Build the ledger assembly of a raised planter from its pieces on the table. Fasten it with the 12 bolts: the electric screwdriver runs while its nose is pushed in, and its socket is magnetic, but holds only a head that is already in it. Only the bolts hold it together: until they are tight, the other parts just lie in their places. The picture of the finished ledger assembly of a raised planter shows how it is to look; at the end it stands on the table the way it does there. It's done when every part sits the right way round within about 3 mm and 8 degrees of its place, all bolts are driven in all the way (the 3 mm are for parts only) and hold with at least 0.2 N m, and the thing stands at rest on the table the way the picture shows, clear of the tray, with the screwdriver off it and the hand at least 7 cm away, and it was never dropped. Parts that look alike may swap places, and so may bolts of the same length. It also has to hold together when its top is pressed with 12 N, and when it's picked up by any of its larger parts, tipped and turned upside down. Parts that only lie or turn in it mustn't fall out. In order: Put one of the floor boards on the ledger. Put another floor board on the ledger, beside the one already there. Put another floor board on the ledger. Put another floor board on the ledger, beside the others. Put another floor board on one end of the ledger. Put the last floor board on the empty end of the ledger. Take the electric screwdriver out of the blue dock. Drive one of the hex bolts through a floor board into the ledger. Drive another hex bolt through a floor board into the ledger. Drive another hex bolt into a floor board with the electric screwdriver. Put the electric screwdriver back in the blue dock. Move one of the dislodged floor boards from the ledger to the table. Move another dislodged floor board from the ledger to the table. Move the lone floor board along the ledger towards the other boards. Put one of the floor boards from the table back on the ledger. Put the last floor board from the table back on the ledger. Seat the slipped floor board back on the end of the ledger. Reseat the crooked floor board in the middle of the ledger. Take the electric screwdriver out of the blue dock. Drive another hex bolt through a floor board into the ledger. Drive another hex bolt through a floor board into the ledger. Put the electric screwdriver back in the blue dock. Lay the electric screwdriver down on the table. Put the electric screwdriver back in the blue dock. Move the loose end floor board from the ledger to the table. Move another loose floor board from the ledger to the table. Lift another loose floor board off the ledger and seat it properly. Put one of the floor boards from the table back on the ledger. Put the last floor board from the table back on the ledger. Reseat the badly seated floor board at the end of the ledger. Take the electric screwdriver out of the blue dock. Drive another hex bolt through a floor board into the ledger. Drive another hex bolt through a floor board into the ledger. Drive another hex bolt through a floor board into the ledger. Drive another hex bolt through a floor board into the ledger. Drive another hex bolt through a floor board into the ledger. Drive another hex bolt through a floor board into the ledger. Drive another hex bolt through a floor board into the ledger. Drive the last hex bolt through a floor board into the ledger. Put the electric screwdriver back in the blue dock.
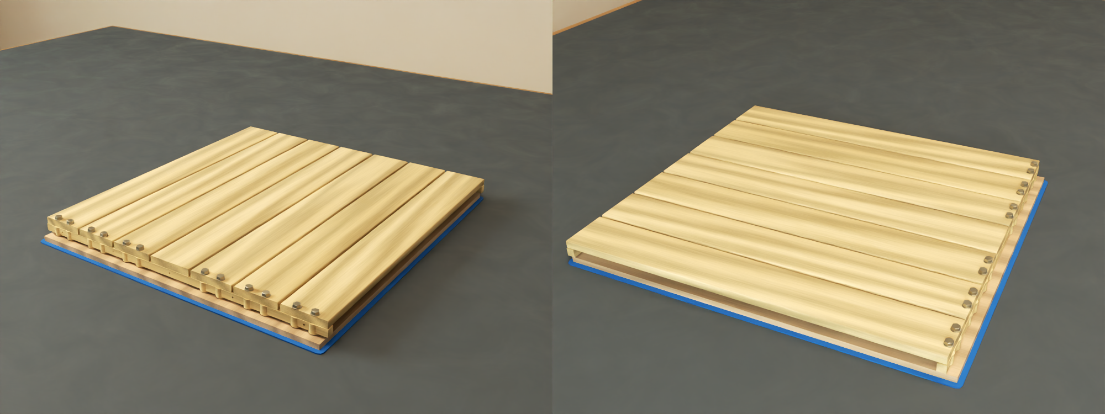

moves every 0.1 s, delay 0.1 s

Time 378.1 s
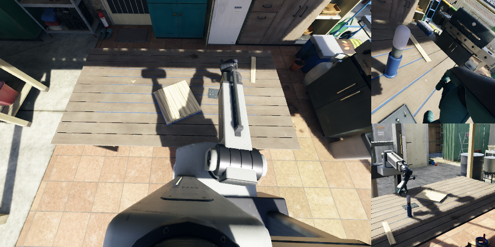C569 R590683406494599510598504519025t516518607i516578605m507537587r491531578l482533571e560629367

R543499528507510501500
R543500529507510501500
R542500528507510501500
R542499526507509500500
R542500524506509500500
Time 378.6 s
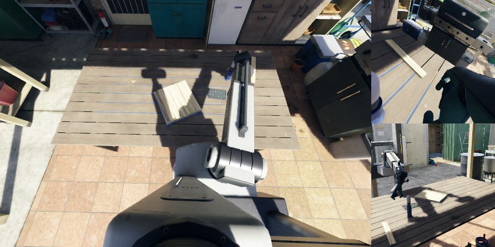C569 R611683419495598521600505503025t516518607i516578605m507537587r491531578l482533571e579630381

R543501524506510500500
R543504524507510500500
R543509523507509500500
R539520520506508500500
R534531518505508499500
